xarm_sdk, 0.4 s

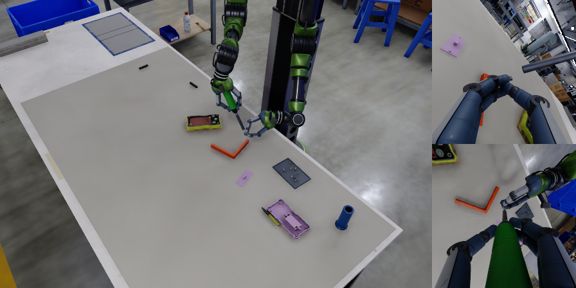R 482 227 1008, -22 38 -90, -75 52 40, 19, tips 0 -18 145, 12 17 146, -12 20 146. L 435 282 865, 94 -12 -30, 12 -74 66, 0, tips 0 2 143, 12 1 144, -12 0 144. Base. Camera 1236 1101 1995, -42 -55 -73, -80 61 0
right.set_servo_cartesian([481.8, 227.2, 1008.2, 155.7, 10.2, -128.9])
right.set_gripper_position(129)
right.move_thumb(0.0, -17.9, 144.6)
right.move_index(11.5, 16.7, 145.6)
right.move_middle(-11.5, 19.8, 146.5)
left.set_servo_cartesian([435.2, 282.4, 865.4, 114.5, -43.0, 65.2])
left.set_gripper_position(0)
left.move_thumb(0.0, 2.0, 142.7)
left.move_index(11.5, 0.8, 144.3)
left.move_middle(-11.5, 0.4, 144.4)
base.move(0.0, 0.0, 0.0)

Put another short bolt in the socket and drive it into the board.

right.set_servo_cartesian([477.4, 225.3, 995.6, 155.7, 10.2, -128.9])
right.set_gripper_position(28)
right.move_thumb(0.0, 10.8, 128.8)
right.move_index(11.5, -2.8, 136.7)
right.move_middle(-11.5, -6.9, 134.7)
left.set_servo_cartesian([435.1, 282.4, 865.6, 114.5, -43.0, 65.2])
left.move_thumb(0.0, -20.8, 127.5)
left.move_index(11.5, 19.3, 133.6)
left.move_middle(-11.5, 18.6, 133.7)
base.move(0.0, 0.1, 0.0)
